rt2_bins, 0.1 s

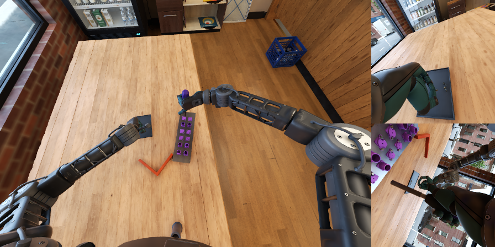R 590 89 195, 59 74 -32, -79 61 -5, 0, tips 66 95 79, 21 30 72, 5 27 64, -12 29 63. L 465 285 31, 9 -17 -98, -75 -66 4, 0, tips 18 -39 106, 19 -51 108, 6 -45 64, -10 -43 57. Base. Head 7 66. Camera 219 7 710, 41 5 -91, 12 -99 0

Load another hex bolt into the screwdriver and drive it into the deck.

0 128 128 128 128 128 128 255 128 128 128 128 128 128 128 128 128 128 128 128 128 128 129 121 126 110 255 128 128 128 128 128 128 128 128 128 128 128 128 128 128 128 128 128
